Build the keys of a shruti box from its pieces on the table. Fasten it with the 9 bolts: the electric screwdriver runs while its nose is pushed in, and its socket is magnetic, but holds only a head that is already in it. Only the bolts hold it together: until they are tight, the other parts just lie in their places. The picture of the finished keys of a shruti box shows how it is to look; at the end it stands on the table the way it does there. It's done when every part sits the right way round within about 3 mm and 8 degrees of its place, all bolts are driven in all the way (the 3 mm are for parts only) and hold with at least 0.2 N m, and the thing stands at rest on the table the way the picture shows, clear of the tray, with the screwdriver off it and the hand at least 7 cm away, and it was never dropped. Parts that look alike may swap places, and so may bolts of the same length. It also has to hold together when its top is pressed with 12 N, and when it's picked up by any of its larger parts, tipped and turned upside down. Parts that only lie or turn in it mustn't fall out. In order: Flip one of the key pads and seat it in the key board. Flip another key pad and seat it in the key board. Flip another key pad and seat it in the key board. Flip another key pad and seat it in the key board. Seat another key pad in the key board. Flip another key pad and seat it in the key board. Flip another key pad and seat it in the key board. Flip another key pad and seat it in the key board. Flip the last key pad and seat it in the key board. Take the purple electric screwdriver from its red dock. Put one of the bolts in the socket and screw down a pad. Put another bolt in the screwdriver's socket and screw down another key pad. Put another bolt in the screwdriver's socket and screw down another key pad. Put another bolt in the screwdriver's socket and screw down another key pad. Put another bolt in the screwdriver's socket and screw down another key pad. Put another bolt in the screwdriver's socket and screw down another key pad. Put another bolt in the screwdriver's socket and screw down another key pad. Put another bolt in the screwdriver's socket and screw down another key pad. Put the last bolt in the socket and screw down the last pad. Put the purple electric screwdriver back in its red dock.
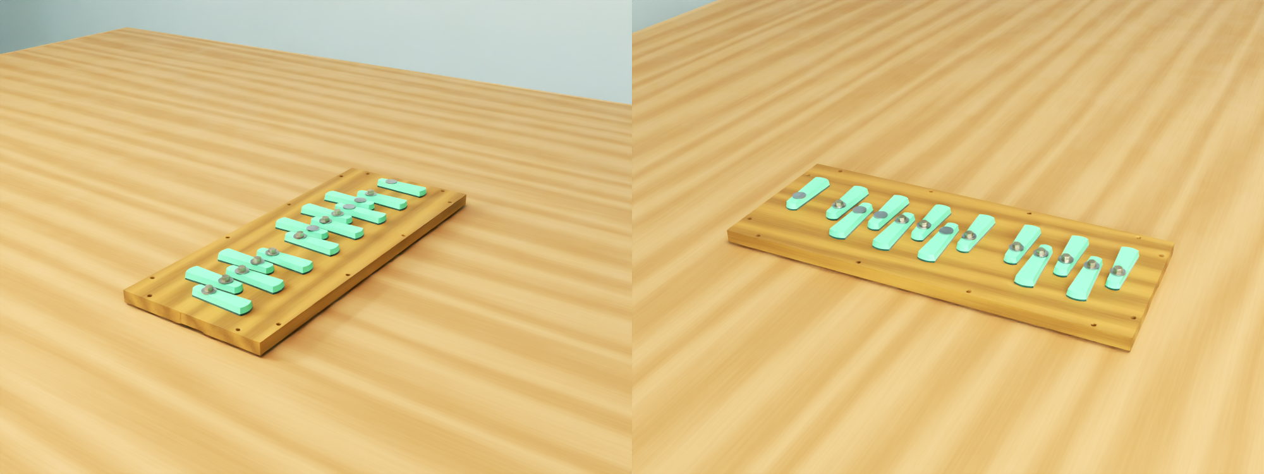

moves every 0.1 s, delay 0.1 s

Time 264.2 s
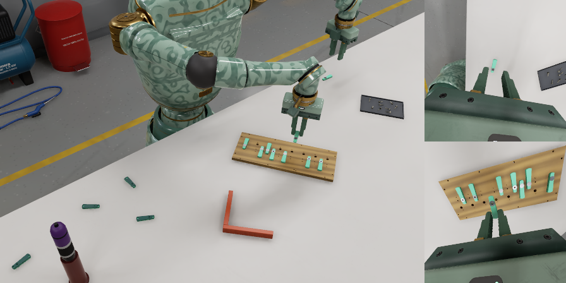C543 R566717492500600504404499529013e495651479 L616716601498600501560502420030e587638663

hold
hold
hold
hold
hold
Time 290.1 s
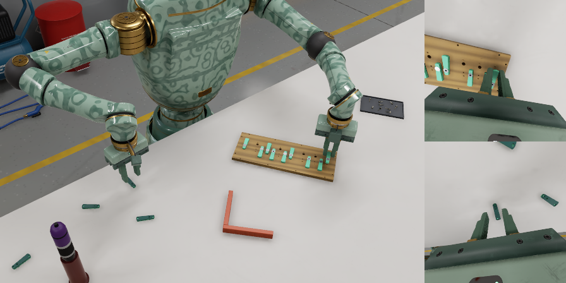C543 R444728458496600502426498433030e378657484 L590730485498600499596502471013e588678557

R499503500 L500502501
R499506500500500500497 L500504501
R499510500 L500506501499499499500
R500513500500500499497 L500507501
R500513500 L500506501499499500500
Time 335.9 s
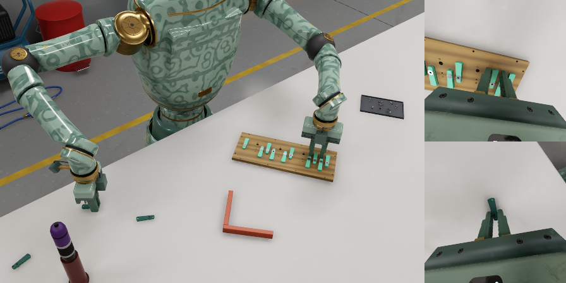C543 R420737435503600502499498600012e377652486 L582735488499600499596501472021e589681559

hold
hold
R500500500
hold
hold
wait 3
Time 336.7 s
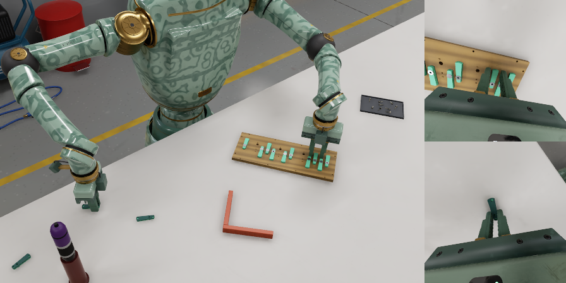C543 R420737435503600502499498600011e376652486 L582735488499600499596501472021e589681559

hold
hold
hold
hold
hold
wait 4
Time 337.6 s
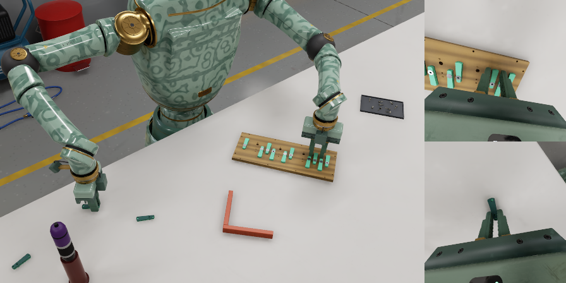C543 R420737435503600502499498600011e376652486 L582735488499600499596501472021e589681559

hold
hold
hold
hold
hold
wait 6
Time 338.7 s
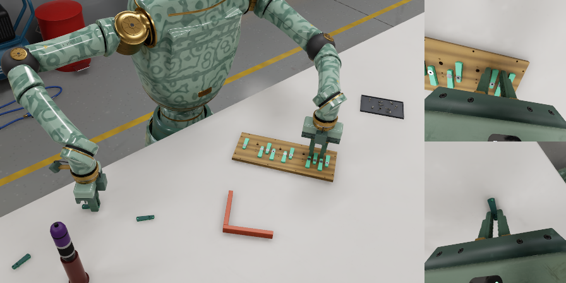C543 R420737435503600502499498600011e376652486 L582735488499600499596501472021e589681559

hold
hold
hold
hold
hold
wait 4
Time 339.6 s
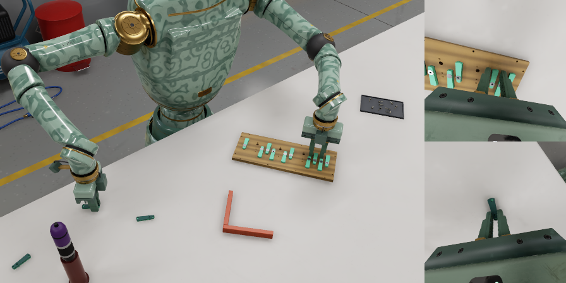C543 R420737435503600502499498600011e376652486 L582735488499600499596501472021e589681559

hold
hold
hold
hold
hold
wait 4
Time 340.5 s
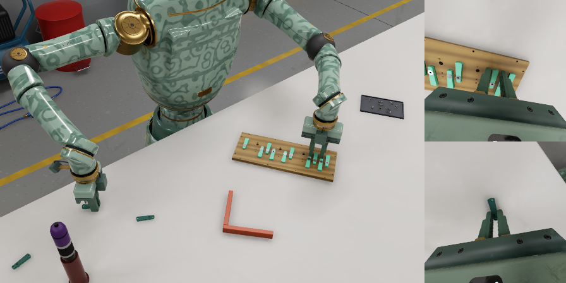C543 R420737435503600502499498600011e376652486 L582735488499600499596501472021e589681559

hold
hold
hold
hold
hold
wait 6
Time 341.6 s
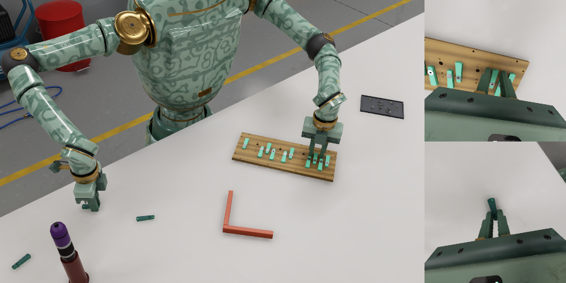C543 R420737435503600502499498600011e376652486 L582735488499600499596501472021e589681559

hold
hold
hold
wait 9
R500499500500500500497 L500500501
R500497500500500500497 L500498501
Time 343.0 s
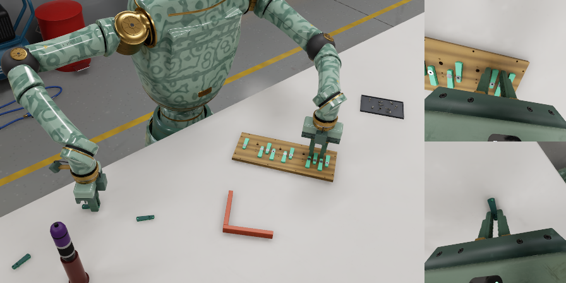C543 R420737435503600502499498600011e376652486 L582735488499600499596501472021e589681559

R500493500500500500497 L500495500
R500486501500500500497 L499488500500499501500
R502480502500501499497 L498483501
R508474505502503497497 L496478503498496504500
R514470508504505496497 L492476506495492508509
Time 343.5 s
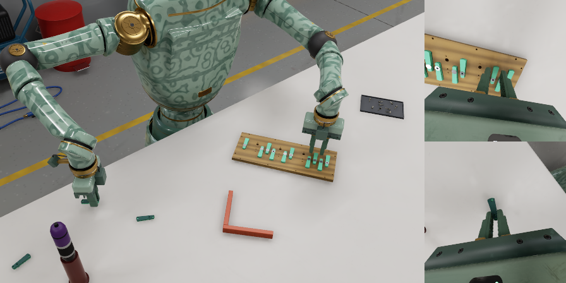C543 R421731436504600502500498600011e376650487 L581729488497600499596502473021e590679559

R524468513506507493497 L487476509492487513500
R533468518509510491497 L483477512491483518500
R538467521511512490497 L479477514491481523500
R540466523512513489497 L477477514491480525500
R542467523513513489497 L476476515492480527500
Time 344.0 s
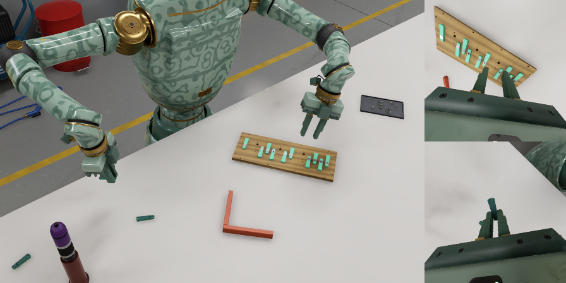C543 R436714444520597514515483597011e375649488 L572717493471594480596529498030e599678571

R544468523514513490497 L477476515493480528500
R545470523515513490497 L477475514495482529500
R545470524516513490497 L478475514496483531500e503520534
R545472525517513490500 L478474515497485532500
R546474525518513490500 L479474516499486532500
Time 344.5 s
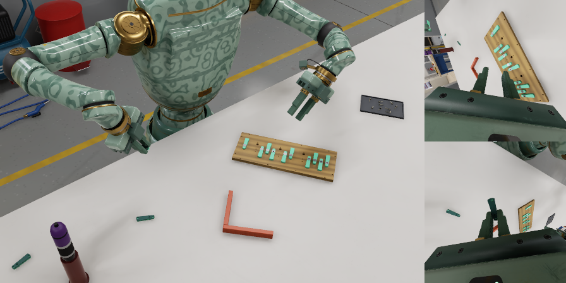C543 R459698457541586531532455583011e379652483 L560704500440567455565573522030e603686590

R546476525518512490500 L480472517500488533500
R546478524519512491500 L479472517500490533500
R547480524520512492500 L480471517501492534500
R547484525520511492500e516511486 L481472517501494534500
R546487525521510492500 L481474514501496531500
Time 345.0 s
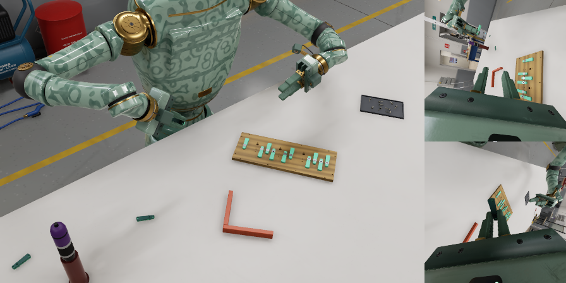C543 R483686470561565545539426555011e386658476 L550688508423526442509595530030e601695607

R545489524521509492500 L480477509502497526500e486521512
R545493523522508493500 L481484503501498519500
R545495523522508493500e522518487 L484491498500499512500
R546497524522507494500 L488495496500500506500
R546499525522507494500 L492498496
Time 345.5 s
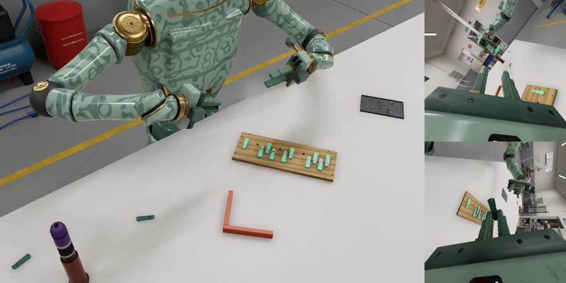C543 R509682485575535556534407513011e399669467 L540679510421499439474591532030e595704611

R546502524523506494500 L496500497
R546503523523504494500e535539495
R543503522521503495500e538545500
R539503521518503496500 L500499501
R532503519513502497500
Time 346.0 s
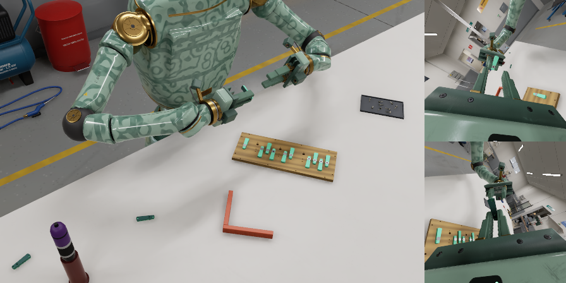C543 R530683496580508560526406477011e414684465 L539679509421498439474591532030e595705610

R525502516508501498500
R517501511504501499497
R510501506501501500497
R504501502500501500497
R501500501500500500497
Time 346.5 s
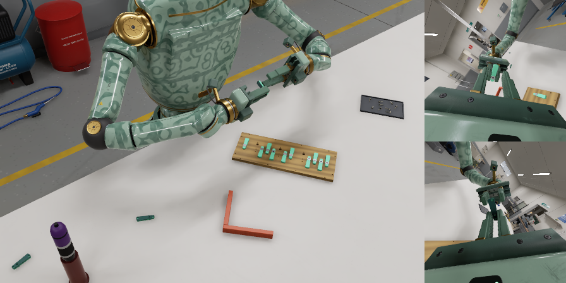C543 R540684503581500559524409467011e425693466 L539679509421498439474591532030e595705610

hold
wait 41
L499500500
L497500499
L495500497
L492499496
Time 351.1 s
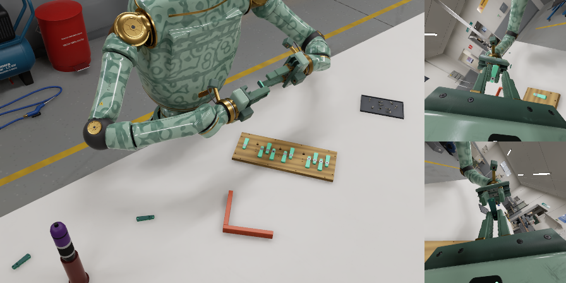C543 R540684503581500559524409467011e425693466 L538679509421498439474591532030e595705609

L490499495
L491498495
L494499496
L496500498
L497500499
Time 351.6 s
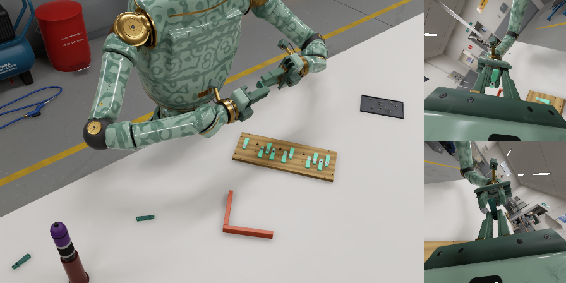C543 R540684503581500559524409467011e425693466 L534679506421498439474591532030e594706606

hold
hold
L500499500500500500479
hold
hold
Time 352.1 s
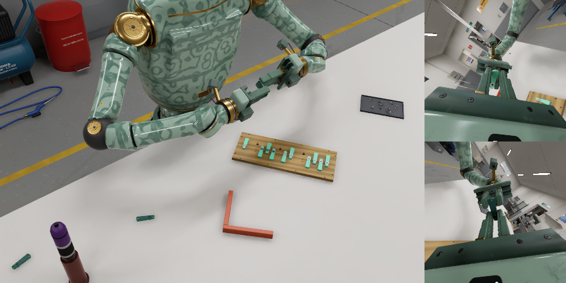C543 R540684503581500559524409467011e425693466 L534679506421498439474591532013e594706605

hold
hold
L500500501500500500496
R500499501500500500497
R500499500500500500497
hold
R499499500500500500497
R499499500500500500497
R499499500500500500497
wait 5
R500499501500500500497
hold
R500500501500500500497
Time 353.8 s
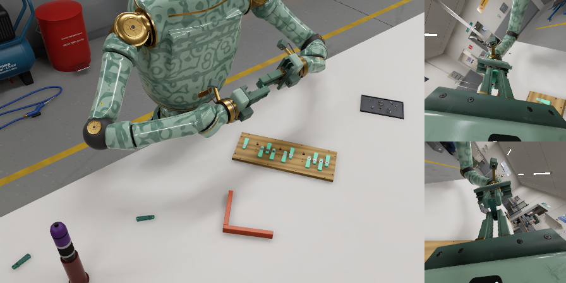C543 R540684503581500559524409467011e425693466 L534679506421498439474591532013e594706605

R499500500500500500497
R499499500500500500497
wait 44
R500499500500500500514
R500499500500500500513
hold
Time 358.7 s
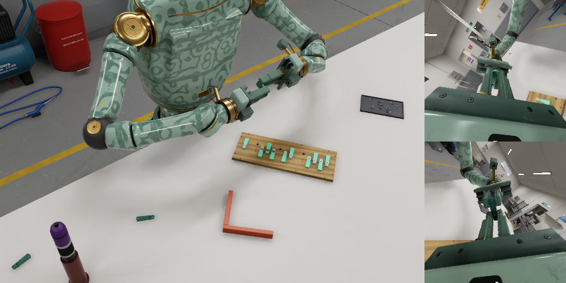C543 R540684503581500559524409467012e425693466 L534679506421498439474591532013e594706605

R499500501
hold
R498500500 L501499501
R497500498 L503500502499500499500
R492501494 L510503505499501494500
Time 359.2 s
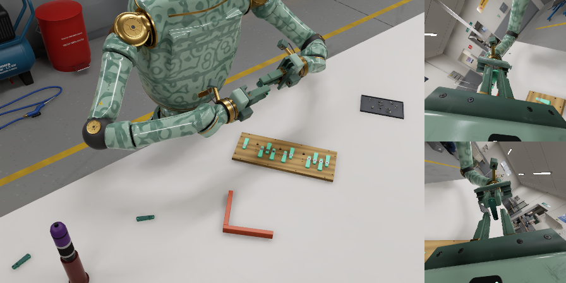C543 R540684502581500559524409467024e425693466 L535679506421499439474591532013e594706606

R485501490500500502500e485500504 L519507507499501488500
R476503487499500506500e477496504 L528513507499502481500
R468504485499500510506 L534517507498503475500
R461507482498501514500 L539520507498504470500
R456507479497501517500 L541520508499506468500
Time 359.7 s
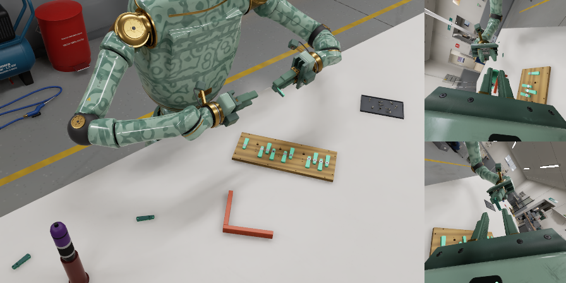C543 R528686496581510558534411468030e415690467 L548686510422522442505596529013e599698609

R452509479497502519500 L543521508499508468500
R451510479497502520500 L544522508500510468500
R451511479497503521500 L545522508501512468500
R452512478497503521500 L544521509502514469500
R452511478496504521500 L544521509502515470500
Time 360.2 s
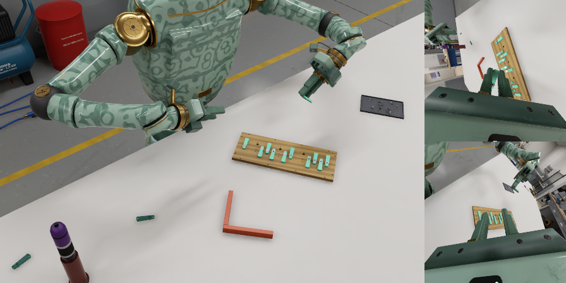C543 R500691483573544552563429470030e392667472 L573699515439566456565573520013e607684608

R453510479496505520500 L543521509503516471500
R452509479496505520500 L543521509505517472500
R450510478496506520500 L543520508507519472500
R450510476495507520500 L544519508508520473500
R450510477494507519500 L545518509509520474500
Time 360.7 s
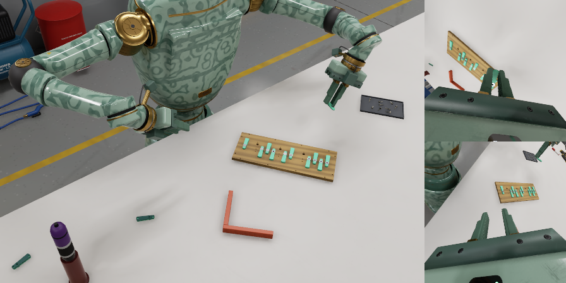C543 R475697471558571540581452467030e381654481 L597710520469593479595531498013e609677601

R450510477494507519500 L542516509509519477500
R449509476494508519500 L537513508510518480500
R449509476494509519500 L528510506508514485500
R448508477493509519500e491487515 L519507504505509490500
R448507478492509518500 L510505502503505494500
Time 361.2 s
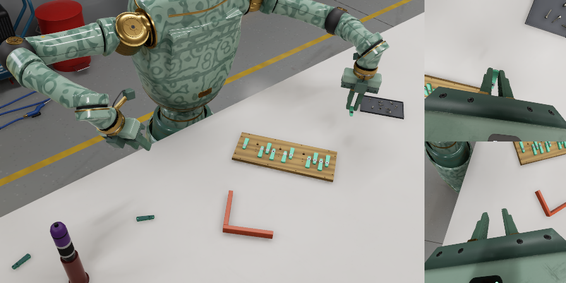C543 R451701459538589526587474459030e376647488 L614716524495600497596505474013e609675595

R449507478491509517500 L503502501
R449507478491510517500
R449506476491510517500
R452504477491510515500e497492509
R457504479492509514500
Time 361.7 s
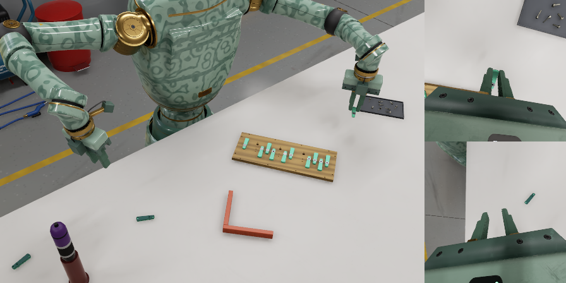C543 R422704446511599505583494445030e372638496 L616717524498600499596501471013e608675594

R467503484493507511500
R478502489495504507500
R487500494497502504500
hold
hold
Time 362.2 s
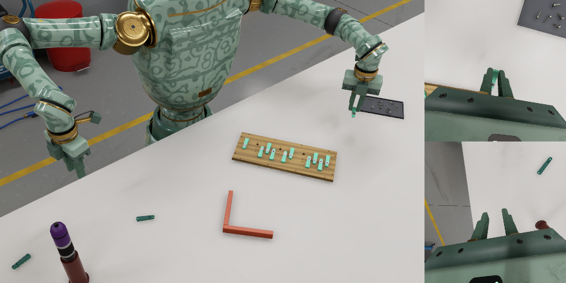C543 R412705441499600497579499439030e371637498 L616717524498600499596502471013e608675594

hold
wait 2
B500497500
B500489500
B500478500
B500467500
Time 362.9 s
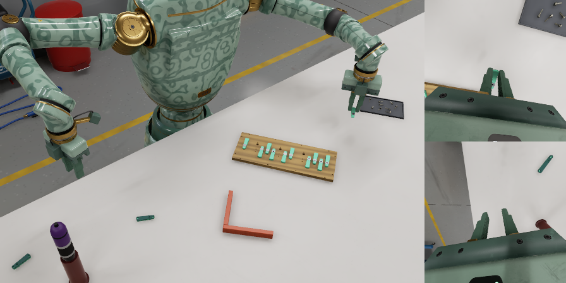C543 R410705439499600497579499439030e368637495 L614718523498600499596502471013e604675592

B500458500
B500451500
B500447500
B500445500
B500444500
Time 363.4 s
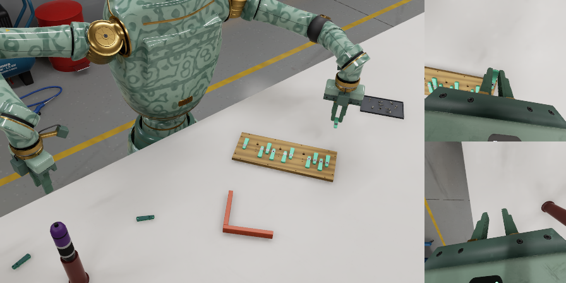C543 R393705426499600497579499439030e352637483 L597717509498600499596502471013e589675579

B500447500
B500453500
B500460500
B500469500
B500480500
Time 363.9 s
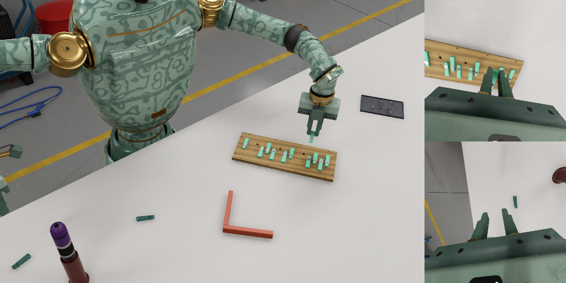C543 R371705408499600497579499439030e329637465 L575717492498600499596501471013e566675561

hold
hold
hold
hold
hold
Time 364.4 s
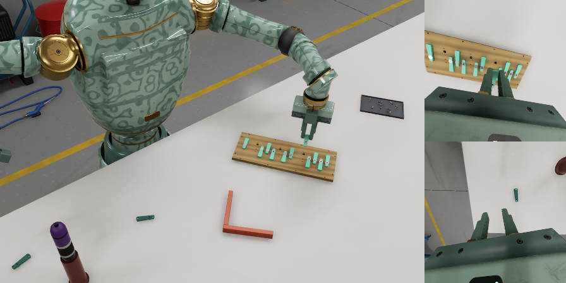C543 R369705407499600497579499439030e328637463 L572717490498600499596502471013e564675560

hold
hold
hold
hold
hold
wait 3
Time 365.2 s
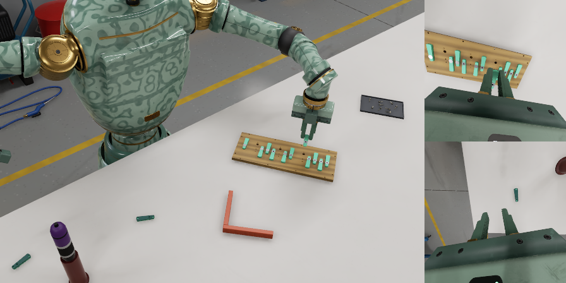C543 R368705406499600497579499439030e328637463 L572717490498600499596502471013e564675560

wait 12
R501501498 L500501501
R504504495 L501503501
R509510490 L501507501
R514516484 L502512501
R518522478 L502517500
R522526474 L502519500
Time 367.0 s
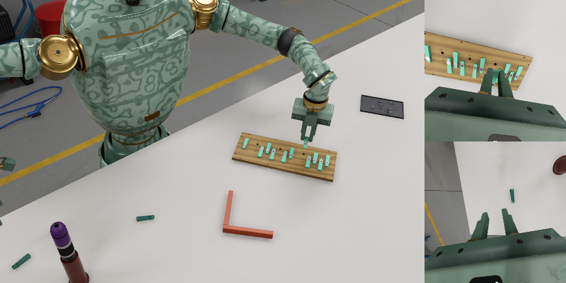C543 R372709402499600497579499439030e330641458 L573720491498600499596502471013e564677561

R520528476499500500500 L501518500
R515526482 L500516501
R509523489 L500512501
R504519495 L500507500
R501515498 L499503500
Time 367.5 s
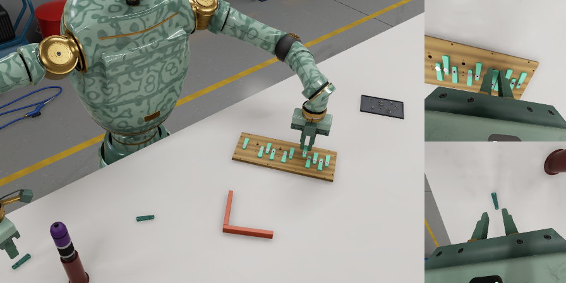C543 R381724391499600497579499439030e338656446 L574730490498600499596502471013e562682561

R500510500 L499501500
R500505501
hold
hold
hold
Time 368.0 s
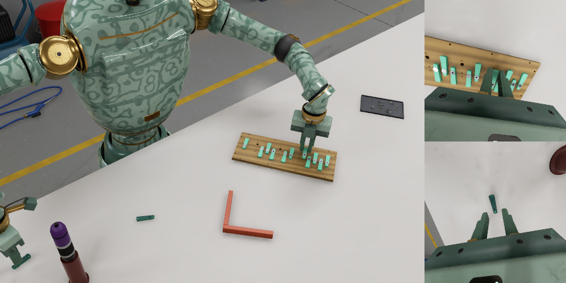C543 R381728391499600497580499439030e338657446 L573731490498600499596502471013e562683561

hold
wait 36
R499501500500500500497 L500500501500500500507
R499504500 L499501501
R500508500500500500497 L499504501499500500500
R499512501 L499506501
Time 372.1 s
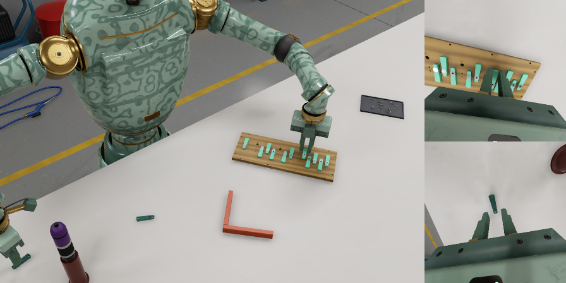C543 R381730391499600497579499439024e338657445 L573731490498600499596502471013e562683561

R499513501500500500497 L499507501499501500500
R498512501 L498505500
R498510500500500500497 L499504500
R499507500 L500503500
R500505501 L500502501
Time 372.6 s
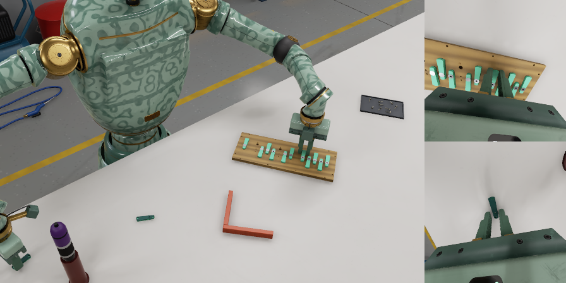C543 R380736391499600497579499439018e339659445 L573734490498600498596501470013e562685562

R500503501 L499501500
R500502500
hold
hold
R500499501500500500497 L499501500499500500514
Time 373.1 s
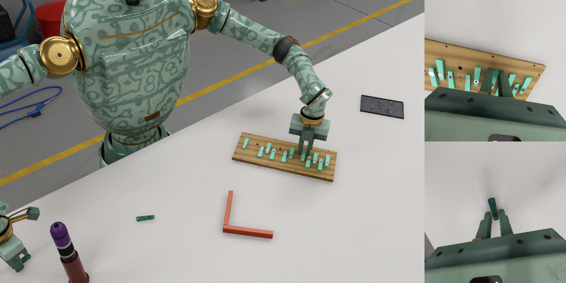C543 R380737391499600497579499439018e339659445 L573734491498600498596501470013e562685562

L499501500499500500508
R500499500500500500497 L499501501500500501500
hold
R500500500500500500497
hold
